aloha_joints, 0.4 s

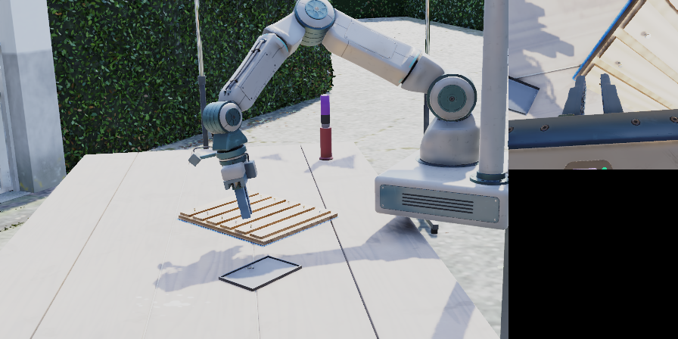R joints -19 57 44 91 -37 60 -132, 407 397 71, -17 -8 -98, 44 -90 0, 18. Torso joints 504. Base. Camera -453 1706 574, 52 -82 -25, -85 -53 -4
[-0.324, 0.987, 0.774, 1.585, -0.642, 1.045, -2.296, 0.16, 0.504, 0.000, 0.000, 0.000]

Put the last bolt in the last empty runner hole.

[-0.486, 0.838, 0.669, 1.786, -0.861, 0.726, -2.011, 0.16, 0.504, 0.000, 0.000, 0.000]
